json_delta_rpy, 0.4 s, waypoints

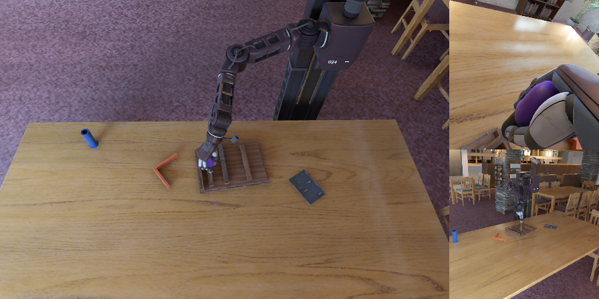R 524 -567 202, 16 13 -98, 62 -78 0, 21, tips 13 23 104, 19 54 105, 5 58 104, -8 36 47, -18 35 43. Base. Camera 1053 -551 1180, -52 4 -85, 4 100 2

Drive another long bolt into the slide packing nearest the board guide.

{"arm": {"position": {"x": 0.0, "y": -1.1, "z": -1.6}, "rotation": {"roll": -0.1, "pitch": 0.0, "yaw": 0.0}, "grip": 0.08, "thumb": {"thumb_x": 0.0, "thumb_y": 16.0, "thumb_z": -4.9}, "index": {"index_x": -1.1, "index_y": -5.8, "index_z": -1.8}, "middle": {"middle_x": -0.2, "middle_y": -9.9, "middle_z": -3.4}, "ring": {"ring_x": -0.1, "ring_y": -0.7, "ring_z": 0.3}, "little": {"little_x": 0.3, "little_y": 0.0, "little_z": 0.0}}, "base": {"forward": -0.2, "left": 0.2, "turn_left": 0.0}}
